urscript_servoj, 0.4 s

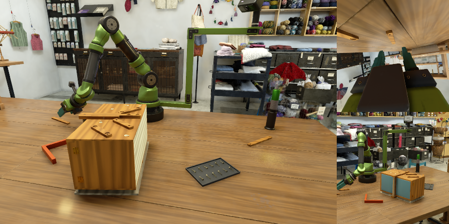R joints 46 31 7 128 -112 64 -43, 184 -373 63, -29 -77 -57, 93 -36 0, 50. Camera 1021 324 400, -93 -19 -33, -21 98 1
servoj([0.8056, 0.5490, 0.1268, 2.2286, -1.9536, 1.1171, -0.7552])
rq_move(120)

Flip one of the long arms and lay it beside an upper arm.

servoj([0.8053, 0.5590, 0.1233, 2.2282, -1.9619, 1.1163, -0.7470])
rq_move(128)
